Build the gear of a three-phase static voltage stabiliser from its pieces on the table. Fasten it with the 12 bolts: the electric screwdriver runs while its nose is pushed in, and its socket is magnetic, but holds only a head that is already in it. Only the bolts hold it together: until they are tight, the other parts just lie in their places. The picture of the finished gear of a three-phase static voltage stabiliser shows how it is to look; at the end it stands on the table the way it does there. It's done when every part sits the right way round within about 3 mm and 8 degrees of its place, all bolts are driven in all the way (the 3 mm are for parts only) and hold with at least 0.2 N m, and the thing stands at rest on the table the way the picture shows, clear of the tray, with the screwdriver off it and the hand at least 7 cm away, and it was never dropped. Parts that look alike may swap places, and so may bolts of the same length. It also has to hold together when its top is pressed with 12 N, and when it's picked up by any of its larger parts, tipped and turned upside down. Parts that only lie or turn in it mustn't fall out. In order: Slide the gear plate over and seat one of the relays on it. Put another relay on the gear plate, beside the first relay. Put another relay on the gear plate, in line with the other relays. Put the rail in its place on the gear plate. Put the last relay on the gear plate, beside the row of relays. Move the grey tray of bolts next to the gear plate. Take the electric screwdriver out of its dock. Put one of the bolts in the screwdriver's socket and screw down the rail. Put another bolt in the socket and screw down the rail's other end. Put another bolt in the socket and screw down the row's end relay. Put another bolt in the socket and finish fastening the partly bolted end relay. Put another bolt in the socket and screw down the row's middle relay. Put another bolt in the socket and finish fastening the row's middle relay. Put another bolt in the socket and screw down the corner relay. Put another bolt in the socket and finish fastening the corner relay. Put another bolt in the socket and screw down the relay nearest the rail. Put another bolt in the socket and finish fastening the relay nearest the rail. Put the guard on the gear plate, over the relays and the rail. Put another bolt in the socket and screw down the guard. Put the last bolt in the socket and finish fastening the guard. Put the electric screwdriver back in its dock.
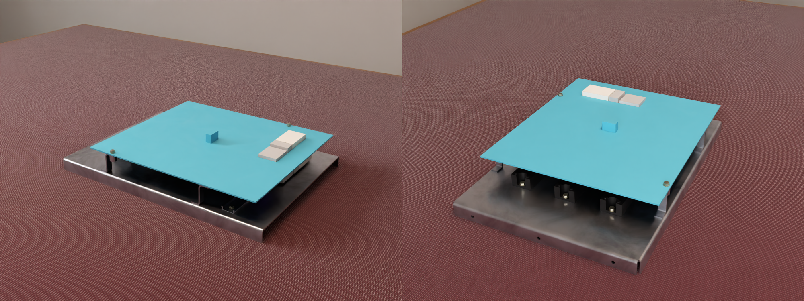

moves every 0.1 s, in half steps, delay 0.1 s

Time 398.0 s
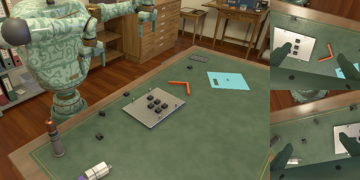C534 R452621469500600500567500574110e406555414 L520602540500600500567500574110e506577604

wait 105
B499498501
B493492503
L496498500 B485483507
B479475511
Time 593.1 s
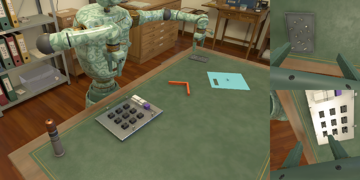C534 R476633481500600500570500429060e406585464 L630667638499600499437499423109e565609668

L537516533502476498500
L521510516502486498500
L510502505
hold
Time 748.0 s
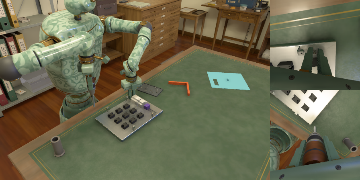C534 R451633450500600500514500401038e390587413 L497687499500600499590500544012e517601562

L500502502
L500502500
hold
hold
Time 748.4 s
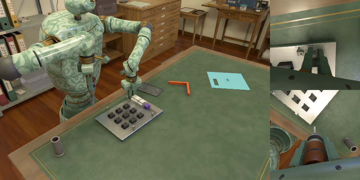C534 R451633450500600500514499401038e390587413 L497687499500600499590500544012e517602562

hold
hold
hold
hold
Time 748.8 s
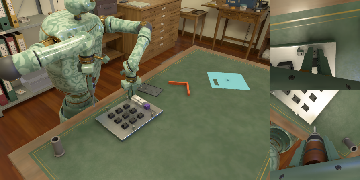C534 R451633450500600500514500401038e390587413 L497687499500600500590500544012e517602562

hold
L500502500500500500497
hold
L500502500500500500497
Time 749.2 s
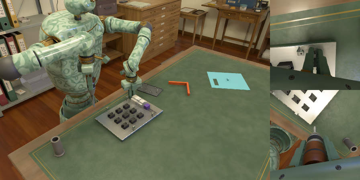C534 R451633450500600500514500401038e390587413 L497687499500600500590500544008e517602562

hold
hold
hold
hold
L500502502500500500507
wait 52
L500500500
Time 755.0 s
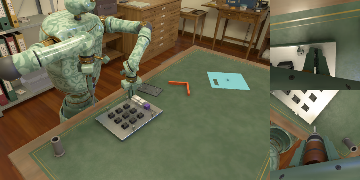C534 R451633450500600500514500401038e390587413 L497687499500600500590500544006e517602562

hold
L498498500
hold
L500496500
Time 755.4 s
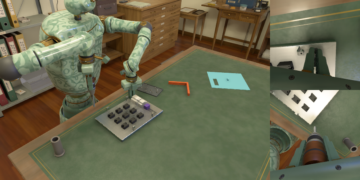C534 R451633450500600500514500401038e390587413 L497687499500600500590500544005e517601562

L500496500
L500496498
L500496498
L500496498
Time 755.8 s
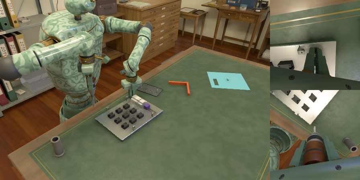C534 R451633450500600500514500401038e390587413 L497686499500600500590500544005e517601561

hold
L500498500
L500496500
hold
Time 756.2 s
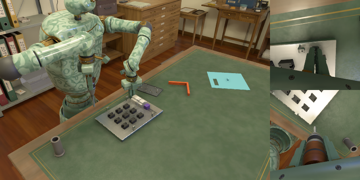C534 R451633450500600500514500401038e390587413 L497686498500600500590500544005e517601561

L498496502
L498494502
L500492502
L500492502
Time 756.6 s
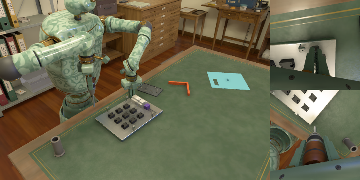C534 R451633450500600500514500401038e390587413 L497685499500600500590500544005e517600562

L500492502
L500494502
hold
hold
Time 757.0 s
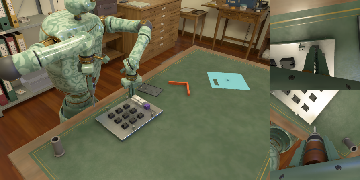C534 R451633450500600500514500401038e390587413 L497684499500600500590500544005e517599562

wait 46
L502496504
L503496508
L509496513
L515496515
L520500522
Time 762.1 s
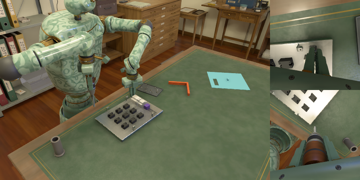C534 R451633450500600500514500401038e390587413 L499683501500600500590500544005e519599565

L524502526
L528502530
L527502532
L529502534
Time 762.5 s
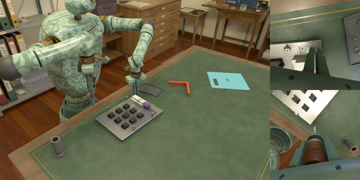C534 R451633450500600500514500401038e390587413 L505684507500600500590500544005e521598571

L531502537
L531502539
L531500539
L533500537
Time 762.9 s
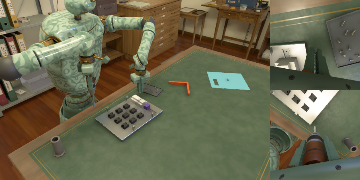C534 R451633450500600500514500401038e390587413 L512684514500600500590500544005e523597580

L535502537
L535502537
L533500537
L533500537
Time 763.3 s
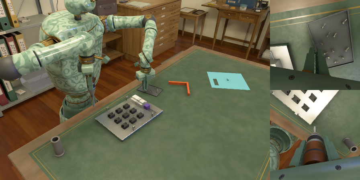C534 R451633450500600500514500401038e390587413 L520685522500600499590500544005e525597588

L533502537
L531504535
L529506532
L520508524
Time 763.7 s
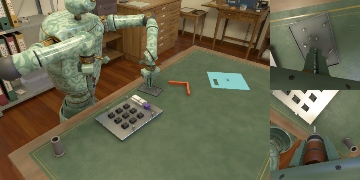C534 R451633450500600500514500401038e390587413 L527686530500600499590500544005e525597595

L511512515
L505512506
L500508500
hold
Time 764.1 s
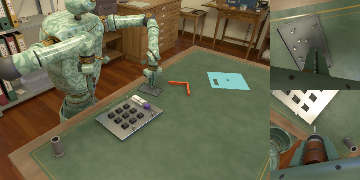C534 R451633450500600500514500401038e390587413 L530688533500600500590500544005e525599596

L498500500
hold
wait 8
L500498500500500500490
L500502500
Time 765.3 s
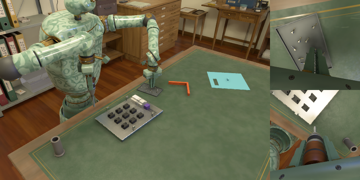C534 R451633450500600500514500401038e390587413 L530689532500600500590500544005e525599596

L502506500
hold
L500504502
L500506502
L500508502
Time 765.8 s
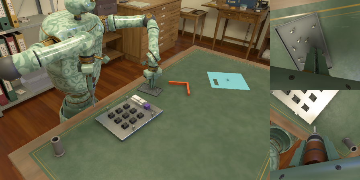C534 R451633450500600500514499401038e390587413 L530689532500600500590500544005e525599596

L500510502
L498510502500502500514
L498512504500502500506
L500506502
hold
